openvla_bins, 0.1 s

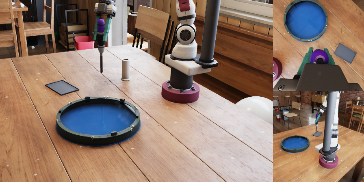R -148 -216 1258, -18 98 1, -93 -17 32, 30. Camera 585, 3 -91 -41

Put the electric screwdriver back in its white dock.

132 119 143 128 138 132 0
